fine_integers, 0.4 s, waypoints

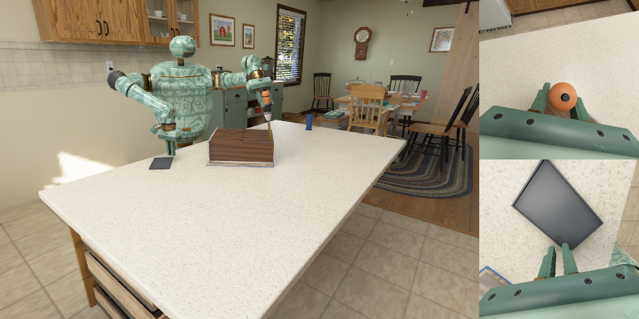R 546 -144 800, -1 0 -100, -74 -67 0, 14. L 756 273 1053, 57 16 -80, 9 -99 -13, 35. Base. Camera 1854 -268 1240, -88 33 -35, 35 94 0
54613,-14440,80038,-28696,12756,112,1383,75586,27313,105302,-28499,-758,-9117,3499,0,0,0

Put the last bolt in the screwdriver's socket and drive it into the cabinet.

54646,-14407,80050,-28692,12754,104,1382,75935,28250,105102,-29174,-955,-8857,0,5,-29,-10
